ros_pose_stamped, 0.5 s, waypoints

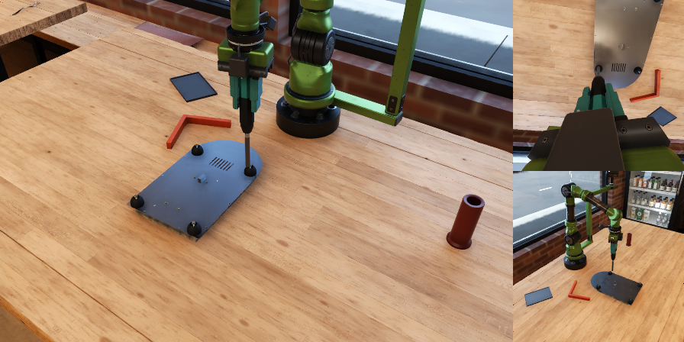R 308 28 219, 0 0 -100, 30 -95 0, 28. Camera 968 527 720, -63 -45 -63, -58 81 0
pose: {position: {x: 0.3079, y: 0.0282, z: 0.2195}, orientation: {x: 0.988, y: 0.151, z: 0.001, w: 0.000}}
gripper: {position: 0.0275}

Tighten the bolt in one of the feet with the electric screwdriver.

pose: {position: {x: 0.2939, y: 0.0240, z: 0.2167}, orientation: {x: 0.989, y: 0.151, z: 0.000, w: 0.000}}
gripper: {position: 0.0003}
